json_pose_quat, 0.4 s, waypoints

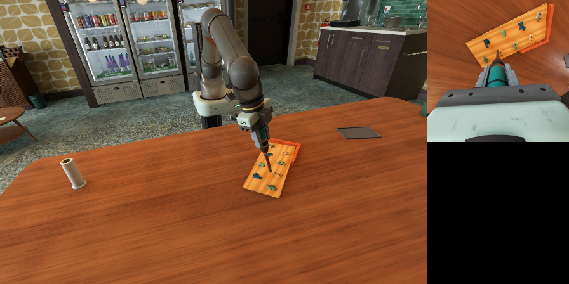R 694 11 167, -1 28 -96, -54 81 24, 33. Base. Camera 1218 -242 522, -84 15 -53, 22 97 -8
{"arm": {"position": [0.694, 0.011, 0.167], "rotation": [0.037, -0.279, 0.950, 0.137], "gripper": 0.033}, "base": [0.000, 0.000, 0.000]}

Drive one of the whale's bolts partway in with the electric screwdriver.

{"arm": {"position": [0.689, 0.024, 0.176], "rotation": [0.008, 0.038, 0.999, 0.032], "gripper": 0.022}}
